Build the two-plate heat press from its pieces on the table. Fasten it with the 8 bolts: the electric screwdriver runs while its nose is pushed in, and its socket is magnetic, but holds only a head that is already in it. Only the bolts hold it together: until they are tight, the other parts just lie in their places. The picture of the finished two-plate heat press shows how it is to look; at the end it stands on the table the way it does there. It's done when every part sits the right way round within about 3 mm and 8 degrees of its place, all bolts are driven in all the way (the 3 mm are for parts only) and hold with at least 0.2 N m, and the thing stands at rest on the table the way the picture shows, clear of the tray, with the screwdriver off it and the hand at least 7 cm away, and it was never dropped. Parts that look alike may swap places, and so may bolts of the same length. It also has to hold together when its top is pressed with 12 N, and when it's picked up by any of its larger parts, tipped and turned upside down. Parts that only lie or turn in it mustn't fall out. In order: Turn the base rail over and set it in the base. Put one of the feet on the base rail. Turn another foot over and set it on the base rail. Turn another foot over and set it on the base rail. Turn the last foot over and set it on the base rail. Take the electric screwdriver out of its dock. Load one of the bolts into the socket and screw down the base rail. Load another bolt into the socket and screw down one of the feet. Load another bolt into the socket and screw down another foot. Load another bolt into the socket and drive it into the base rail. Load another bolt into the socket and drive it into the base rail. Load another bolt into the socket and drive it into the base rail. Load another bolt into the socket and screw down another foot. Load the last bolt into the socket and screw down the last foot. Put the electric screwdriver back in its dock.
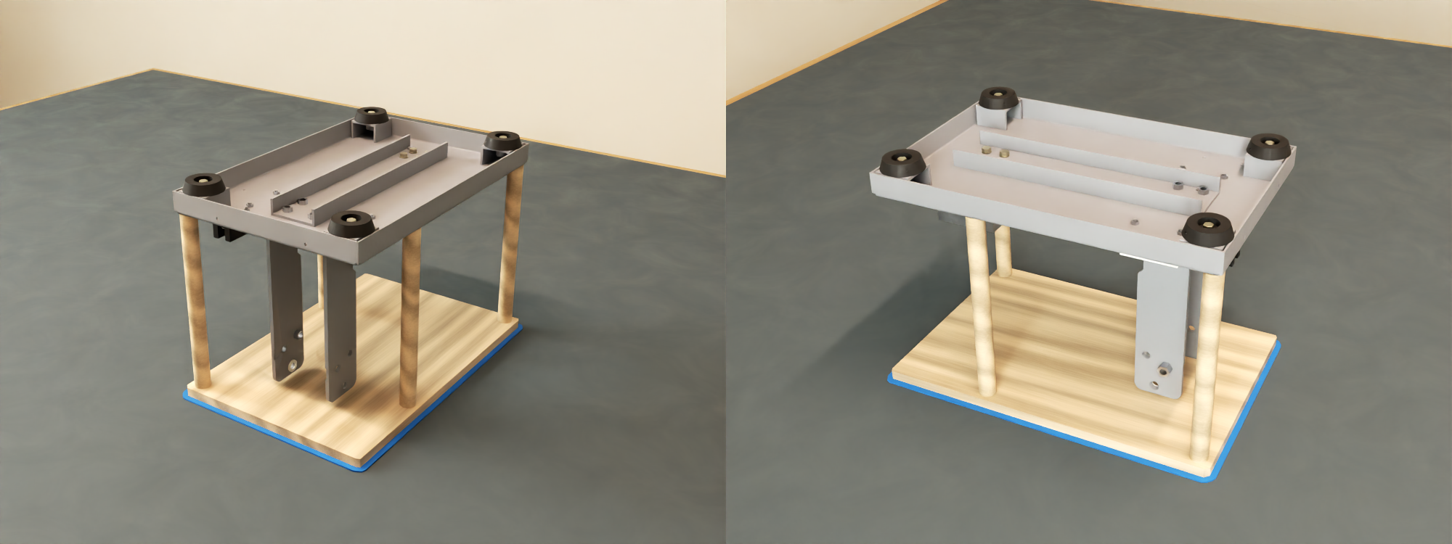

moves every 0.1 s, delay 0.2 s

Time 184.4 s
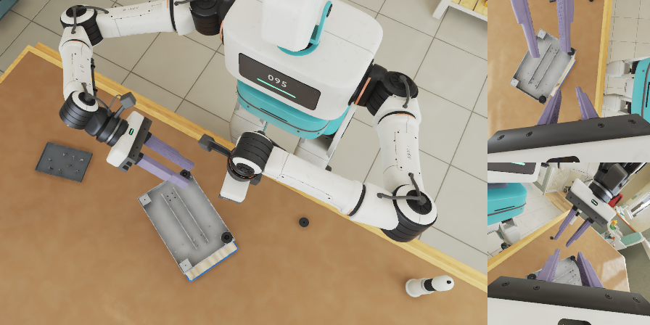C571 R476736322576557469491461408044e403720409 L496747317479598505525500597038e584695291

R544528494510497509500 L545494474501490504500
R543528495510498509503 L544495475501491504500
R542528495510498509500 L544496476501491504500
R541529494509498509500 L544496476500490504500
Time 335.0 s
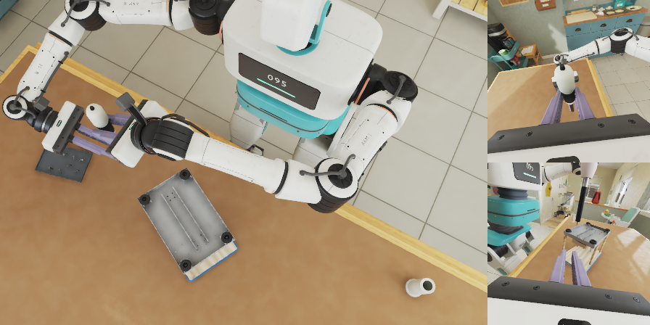C571 R417771350583550475472498404015e402722428 L427716342431562538549501587029e543694303

R454526506509487542500 L534511476
R449521504506486542504e501480491 L534515477
R444518503504487541500 L530522479
R442517504502488538500 L525525481
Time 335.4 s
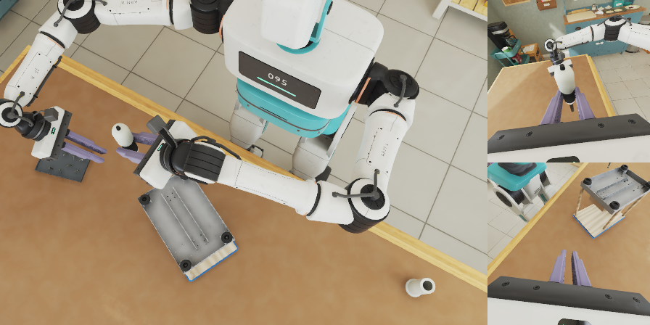C571 R399781353547588495491499400009e402714421 L440721333431562538549501587029e558698294

R444519505501490530500 L520528484
R449522504500493521500 L516529487
R458528503499496512500 L510526492
R469532502 L505520497
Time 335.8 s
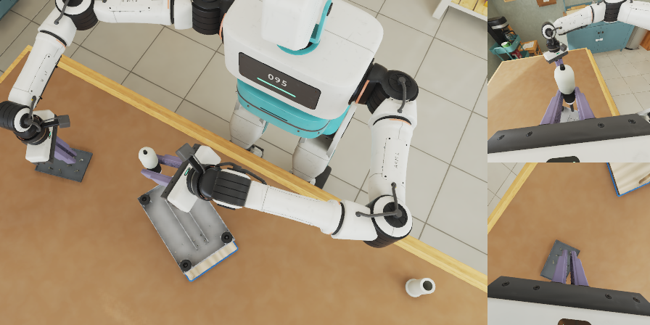C571 R375789354505600501506500400009e402712421 L449733326431562538549501587029e569707289

R482530502 L502513500
R492524502500500501500 L501507500
R498516502
R500509501
